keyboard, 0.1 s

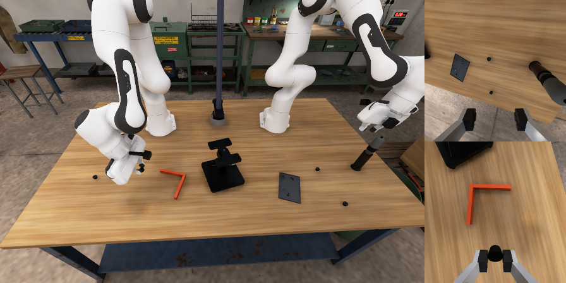R -285 622 490, 42 91 2, -15 9 -98, 19. L 649 494 604, -26 97 -1, 95 26 19, 51. Camera 770, 1 69 72, 100 -1 0

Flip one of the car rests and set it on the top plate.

R> d18 r13 w1 i1 e1 l4 x4 L> a21 r4 s5 q1 j3 x5
